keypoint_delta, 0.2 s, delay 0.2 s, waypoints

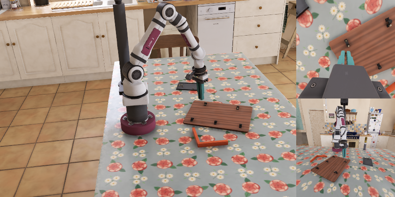R 228 755 1452, 8 100 5, 60 -1 -80, 6. Camera 819, -3 46 89, 100 7 0

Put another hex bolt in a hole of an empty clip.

R487511450451494422454494444
